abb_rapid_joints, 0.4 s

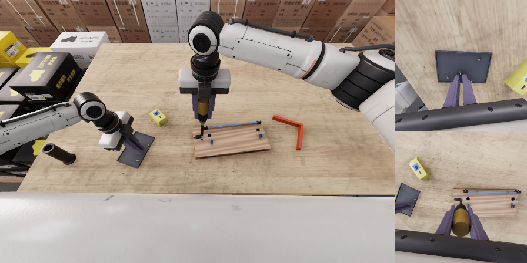R joints 79 13 -82 87 79 -95 72, 462 -13 178, 0 0 -100, 0 -100 0, 34. L joints 49 57 -73 104 74 -71 -54, 397 239 27, -3 -20 -98, 99 -13 -1, 9. Torso joints 405. Base. Camera 138 1 598, 52 1 -86, 1 -100 0
T_ROB_R: MoveAbsJ [79.5,13.0,-82.3,86.5,79.1,-94.6,72.3], vmax, fine, tool0;
T_ROB_R: g_MoveTo 33.8;
T_ROB_L: MoveAbsJ [48.7,57.1,-72.9,104.3,74.4,-70.8,-53.7], vmax, fine, tool0;
T_ROB_L: g_MoveTo 8.9;
Set_torso [404.6];
Set_base [0.0,0.0,0.0];

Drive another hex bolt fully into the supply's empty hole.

T_ROB_R: MoveAbsJ [80.4,12.8,-83.6,86.4,80.1,-93.6,72.5], vmax, fine, tool0;
T_ROB_R: g_MoveTo 24.3;
T_ROB_L: MoveAbsJ [50.4,57.2,-75.8,104.0,74.9,-69.1,-53.5], vmax, fine, tool0;
T_ROB_L: g_MoveTo 9.4;
Set_torso [397.8];
Set_base [0.0,-0.1,0.0];
